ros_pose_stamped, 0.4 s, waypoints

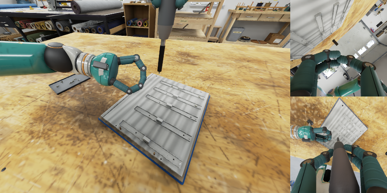R 420 45 280, -3 -4 -100, 38 -92 2, 21, tips 0 -18 143, 12 20 145, -12 19 146. L 412 77 116, 17 -96 -22, 71 -4 71, 0, tips 0 4 128, 12 -4 130, -12 -2 129. Base. Head 15 45. Camera 186 21 277, 68 18 -71, 26 -97 0
right_pose: {position: {x: 0.4204, y: 0.0454, z: 0.2800}, orientation: {x: 0.980, y: 0.196, z: -0.017, w: 0.015}}
right_gripper: {position: 0.0206}
right_thumb: {thumb_x: 0.0000, thumb_y: -0.0184, thumb_z: 0.1433}
right_index: {index_x: 0.0115, index_y: 0.0202, index_z: 0.1455}
right_middle: {middle_x: -0.0115, middle_y: 0.0185, middle_z: 0.1456}
left_pose: {position: {x: 0.4117, y: 0.0771, z: 0.1163}, orientation: {x: 0.697, y: 0.350, z: -0.182, w: 0.599}}
left_gripper: {position: 0.0000}
left_thumb: {thumb_x: 0.0000, thumb_y: 0.0044, thumb_z: 0.1281}
left_index: {index_x: 0.0115, index_y: -0.0039, index_z: 0.1297}
left_middle: {middle_x: -0.0115, middle_y: -0.0023, middle_z: 0.1293}
base: {forward: 0.0000, left: 0.0000, turn_left: 0.000}
head: {pan: 0.263, tilt: 0.786}

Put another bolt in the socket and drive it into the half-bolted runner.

right_pose: {position: {x: 0.4613, y: 0.0198, z: 0.2115}, orientation: {x: 0.980, y: 0.196, z: -0.008, w: 0.019}}
right_gripper: {position: 0.0055}
right_thumb: {thumb_x: 0.0000, thumb_y: 0.0042, thumb_z: 0.1325}
right_index: {index_x: 0.0115, index_y: -0.0018, index_z: 0.1355}
right_middle: {middle_x: -0.0115, middle_y: 0.0026, middle_z: 0.1395}
left_pose: {position: {x: 0.4182, y: 0.1657, z: 0.0984}, orientation: {x: 0.743, y: 0.444, z: -0.182, w: 0.467}}
left_thumb: {thumb_x: 0.0000, thumb_y: 0.0033, thumb_z: 0.1270}
left_index: {index_x: 0.0115, index_y: -0.0024, index_z: 0.1285}
left_middle: {middle_x: -0.0115, middle_y: -0.0022, middle_z: 0.1285}
base: {forward: 0.0000, left: 0.0001, turn_left: 0.000}
head: {pan: 0.261, tilt: 0.785}
